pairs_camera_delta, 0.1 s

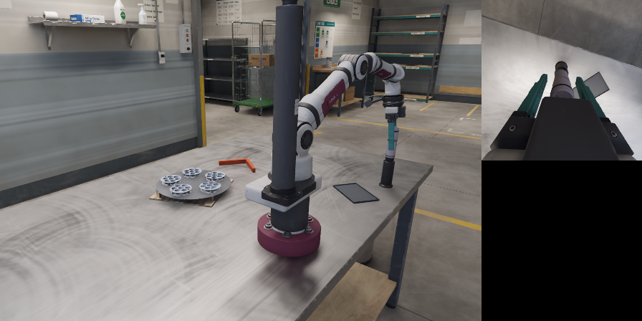R 544 -59 1220, 11 96 27, -48 29 -83, 58. Camera 510, -1 -94 -33

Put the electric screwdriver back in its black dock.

position x=+0 y=-33 z=-11 rotation rx=+0.0 ry=+0.1 rz=+0.0
